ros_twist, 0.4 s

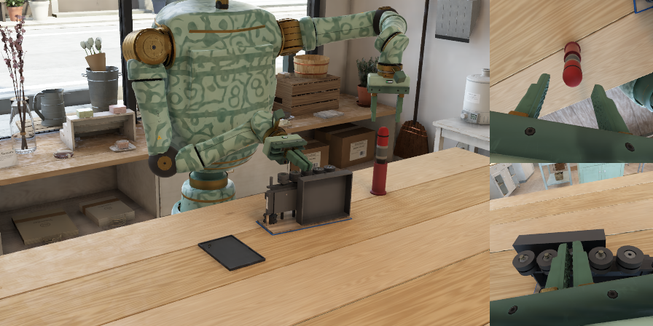R 462 20 144, 97 -1 -26, 1 -100 7, 6. L 450 315 230, 0 1 -100, -65 -76 -1, 56. Base. Camera 1655 -979 680, -78 53 -32, 56 83 1

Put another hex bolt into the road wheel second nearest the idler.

right_twist: {linear: {x: 0.000, y: 0.000, z: 0.000}, angular: {x: 0.00, y: 0.01, z: 0.00}}
right_gripper: {position: 0.021}
left_twist: {linear: {x: 0.000, y: 0.000, z: 0.000}, angular: {x: 0.00, y: 0.00, z: 0.00}}
left_gripper: {position: 0.056}
cmd_vel: {linear: {x: 0.000, y: 0.000}, angular: {z: 0.000}}
